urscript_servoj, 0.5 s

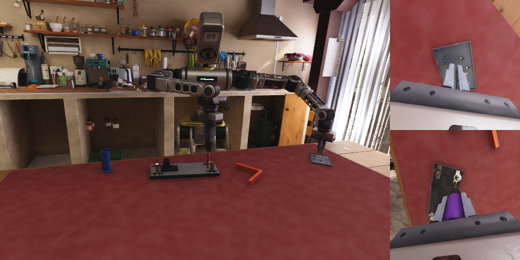R joints 90 11 -92 72 -89 88 -64, 503 -18 936, 0 1 -100, 82 57 0, 30. L joints 51 88 -79 74 91 -65 117, 303 624 804, -7 8 -99, 76 65 -1, 7. Torso joints 404. Base. Camera 1499 -140 1274, -96 6 -29, 5 100 3
servoj([1.5715, 0.1991, -1.6122, 1.2623, -1.5554, 1.5294, -1.1158]) # right
rq_move(185) # right
servoj([0.8925, 1.5343, -1.3840, 1.2916, 1.5823, -1.1425, 2.0479]) # left
rq_move(240) # left
set_torso([0.404])
set_base([0.000, 0.000, 0.0000])

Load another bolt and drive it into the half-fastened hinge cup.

servoj([1.5727, 0.1988, -1.6115, 1.2622, -1.5545, 1.5312, -1.1157]) # right
rq_move(255) # right
servoj([0.8859, 1.5296, -1.3884, 1.2883, 1.5836, -1.1306, 2.0471]) # left
rq_move(236) # left
set_base([0.000, 0.000, -0.0003])
